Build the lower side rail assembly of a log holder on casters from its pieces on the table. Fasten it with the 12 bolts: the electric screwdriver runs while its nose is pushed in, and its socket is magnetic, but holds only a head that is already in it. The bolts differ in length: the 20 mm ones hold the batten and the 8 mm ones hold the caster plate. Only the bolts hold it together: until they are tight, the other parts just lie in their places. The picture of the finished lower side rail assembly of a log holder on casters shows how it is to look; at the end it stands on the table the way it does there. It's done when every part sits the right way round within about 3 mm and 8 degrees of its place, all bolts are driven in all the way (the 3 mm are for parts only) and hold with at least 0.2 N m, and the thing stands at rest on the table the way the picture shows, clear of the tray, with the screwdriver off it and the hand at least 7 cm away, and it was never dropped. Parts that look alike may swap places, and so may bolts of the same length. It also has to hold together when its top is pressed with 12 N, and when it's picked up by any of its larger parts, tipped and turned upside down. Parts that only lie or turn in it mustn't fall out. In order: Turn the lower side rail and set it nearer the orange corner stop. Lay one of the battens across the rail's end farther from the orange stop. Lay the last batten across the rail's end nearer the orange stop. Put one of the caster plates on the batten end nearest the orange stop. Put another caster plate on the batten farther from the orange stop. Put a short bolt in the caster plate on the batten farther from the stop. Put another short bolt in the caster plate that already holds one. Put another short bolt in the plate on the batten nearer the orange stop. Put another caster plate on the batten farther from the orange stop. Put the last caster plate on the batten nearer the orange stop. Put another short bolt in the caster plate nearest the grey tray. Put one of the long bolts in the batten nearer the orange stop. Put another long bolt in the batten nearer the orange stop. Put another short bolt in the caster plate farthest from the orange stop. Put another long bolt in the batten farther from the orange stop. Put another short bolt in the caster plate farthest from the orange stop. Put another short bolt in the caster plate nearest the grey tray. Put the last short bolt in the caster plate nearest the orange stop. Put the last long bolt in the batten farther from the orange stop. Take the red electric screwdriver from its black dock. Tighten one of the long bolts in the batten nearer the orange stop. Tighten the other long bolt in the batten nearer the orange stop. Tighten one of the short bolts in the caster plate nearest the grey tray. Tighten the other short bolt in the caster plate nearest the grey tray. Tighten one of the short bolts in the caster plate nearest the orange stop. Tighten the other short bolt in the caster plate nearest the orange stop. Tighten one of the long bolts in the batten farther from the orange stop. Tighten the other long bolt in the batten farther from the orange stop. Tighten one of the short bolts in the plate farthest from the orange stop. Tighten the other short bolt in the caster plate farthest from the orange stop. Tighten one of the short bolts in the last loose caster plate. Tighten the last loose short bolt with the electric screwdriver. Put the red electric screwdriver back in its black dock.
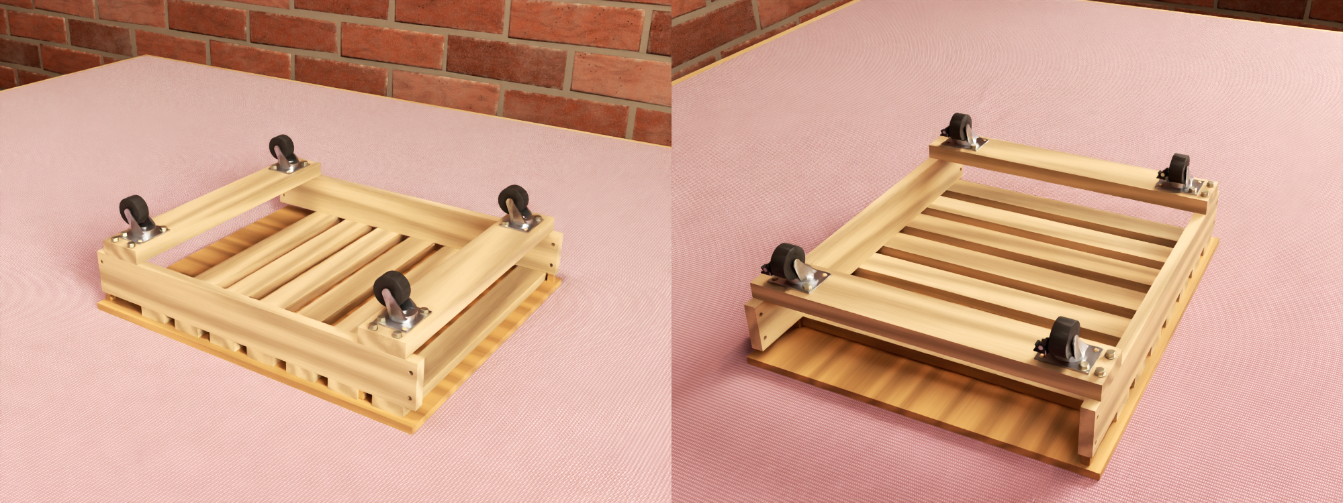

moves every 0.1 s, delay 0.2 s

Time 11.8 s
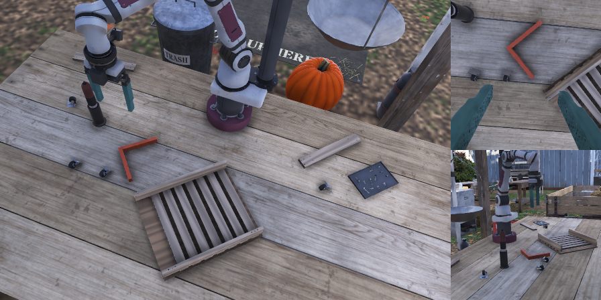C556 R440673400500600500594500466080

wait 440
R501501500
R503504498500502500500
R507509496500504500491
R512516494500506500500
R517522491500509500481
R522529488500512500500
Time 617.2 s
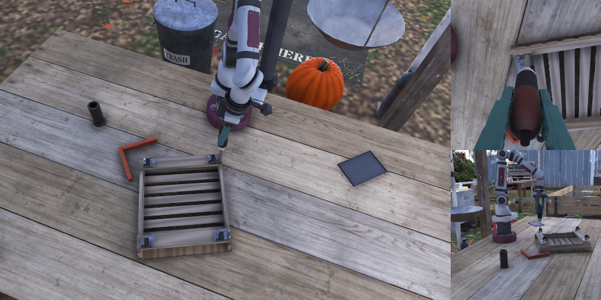C556 R511697394482598502485499401030

hold
hold
hold
hold
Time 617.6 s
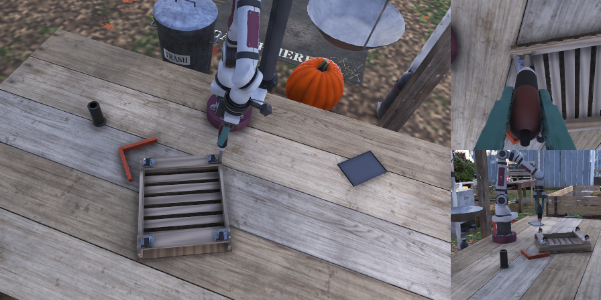C556 R511698394482598502485499401030

hold
R500504501
hold
hold
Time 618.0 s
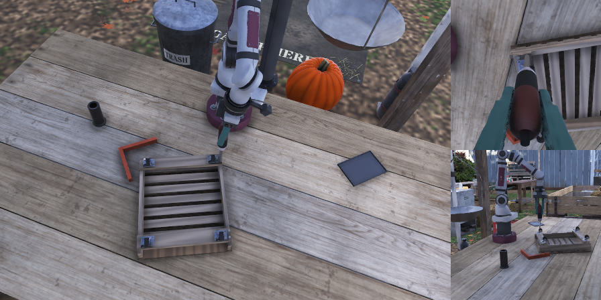C556 R511698394482598502485499401030

hold
hold
hold
hold
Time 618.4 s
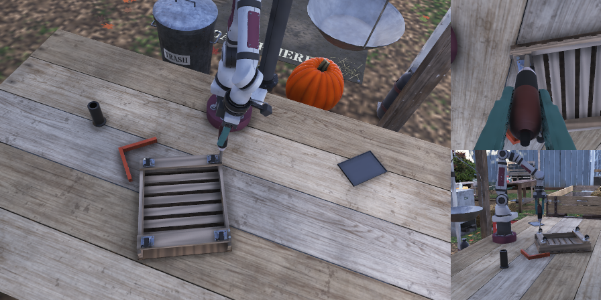C556 R511698394482598502485499401030

hold
hold
hold
R500504501
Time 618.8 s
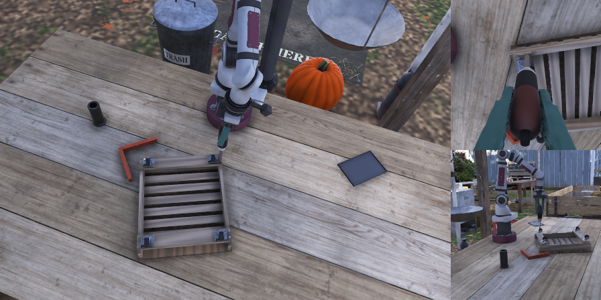C556 R511698394482598502485499401030

hold
R499503501
hold
hold
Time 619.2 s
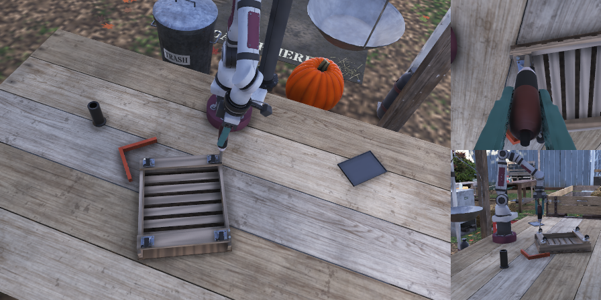C556 R511698394482598502485499401030

R500503500
hold
R499504501
hold
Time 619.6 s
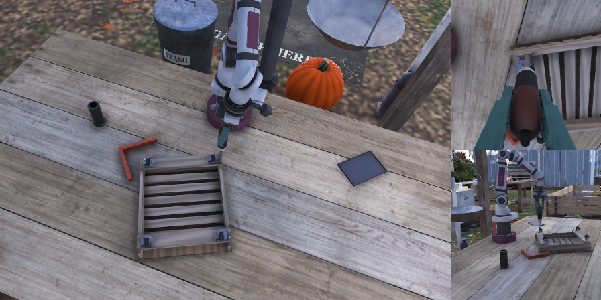C556 R511698394482598502485500401030

R500503501
hold
hold
R500503501
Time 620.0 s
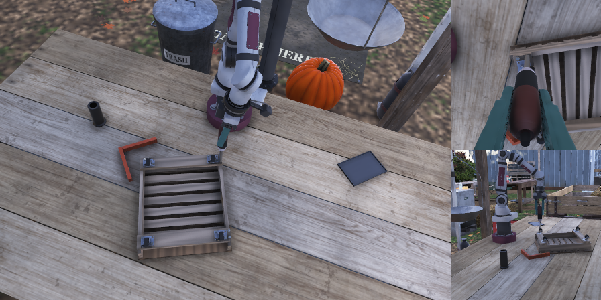C556 R511699394482598502485499401030

hold
hold
hold
hold
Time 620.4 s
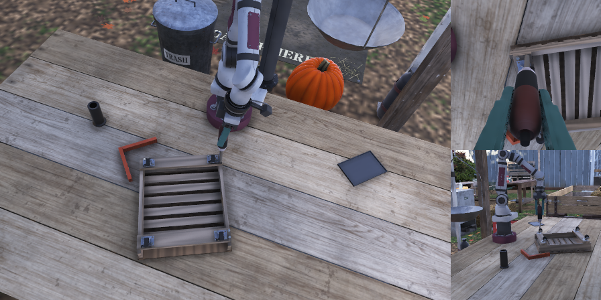C556 R511699394482598502485499401030

hold
hold
hold
hold
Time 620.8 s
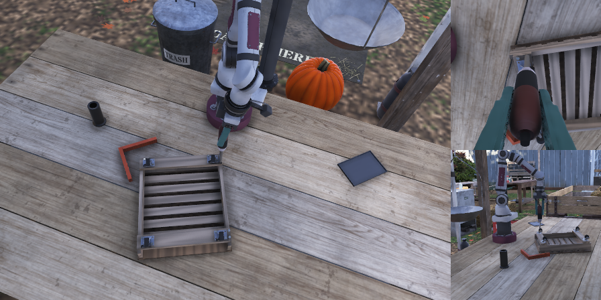C556 R511699394482598502485499401030

hold
hold
hold
hold
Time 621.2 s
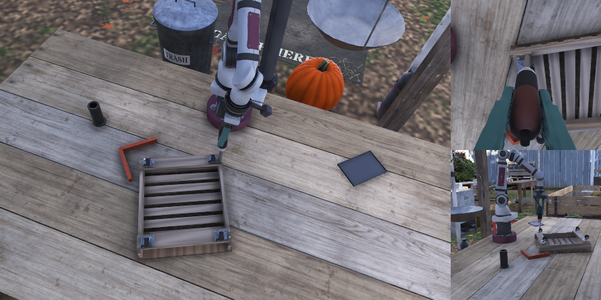C556 R511699394482598502485499401030

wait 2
R500502501
R500499500
R500495500
R499490500500499500500
R498483500500497500500
R496480499500497500500
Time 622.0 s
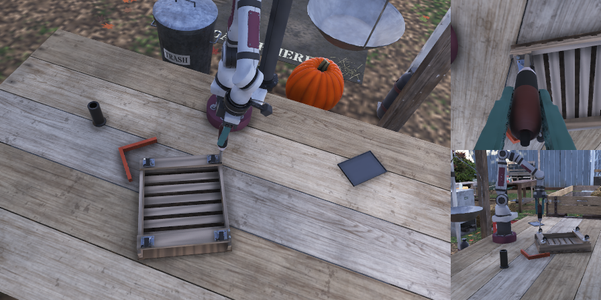C556 R511697394482598502485500401030

R495482499501496500500
R495486499501496500500
R496492499500497500500
R498497499500498501500
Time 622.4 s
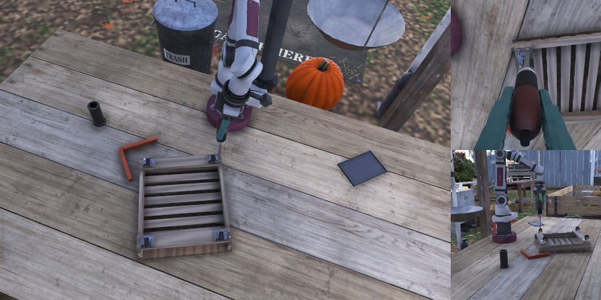C556 R510689393482598502491500400030

hold
R500499500500499500500
hold
hold
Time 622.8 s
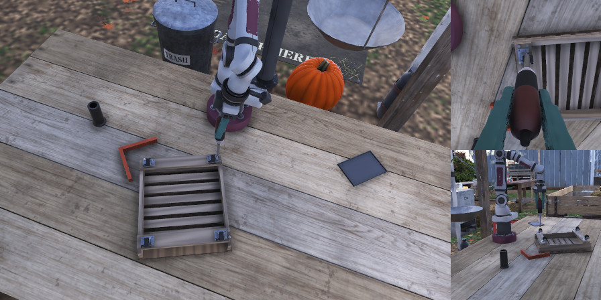C556 R509688393482598502493500400030

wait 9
R500504500
R500509500
R500511500
R500512500
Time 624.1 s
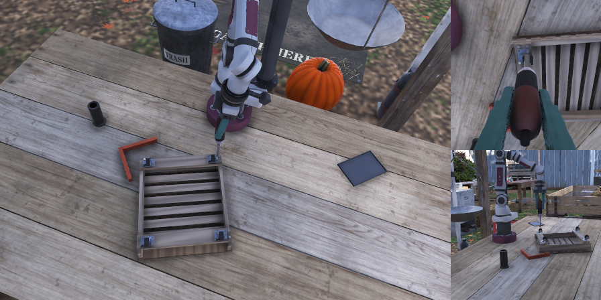C556 R509690393482598501494500400030

R500510500
R500507500
R500505501
R500504500
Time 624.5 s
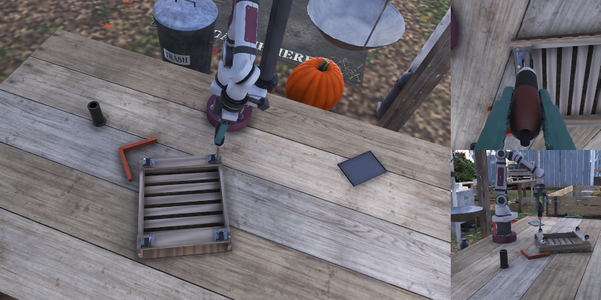C556 R509694393482598501494500400030

R500503500
R501503500
R501504500
R500505501
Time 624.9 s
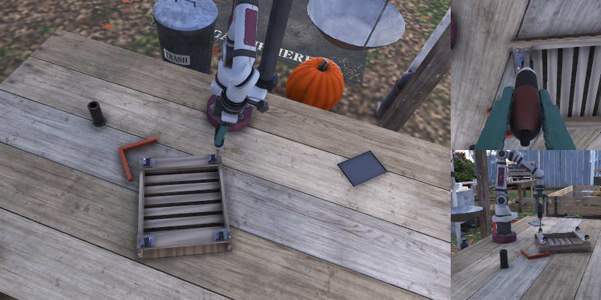C556 R509696393482598501494500400030

R499505501
R500505501
hold
hold
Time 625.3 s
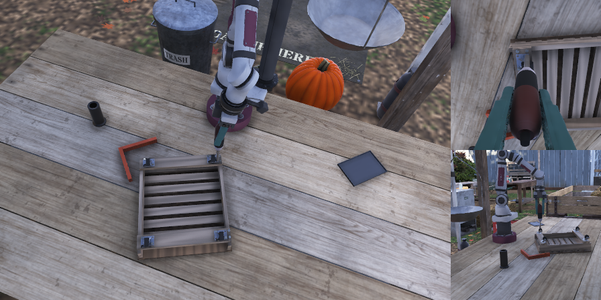C556 R509697393482598501494500400030

R500503500500501500500
hold
R499503501
hold
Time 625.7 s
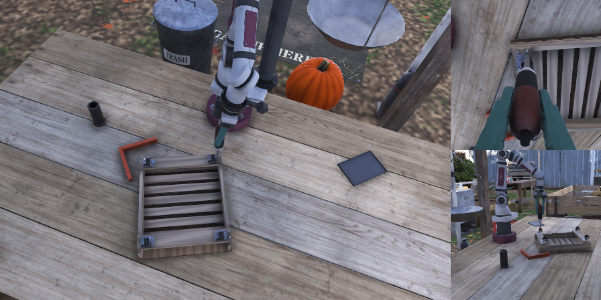C556 R509698393482598501494500400030

hold
hold
hold
hold
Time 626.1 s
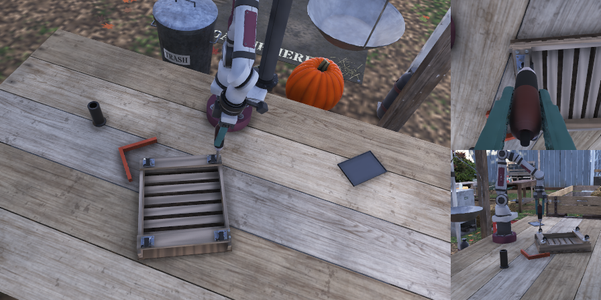C556 R509698393482598501494500400030

hold
R499503501
hold
R500503500
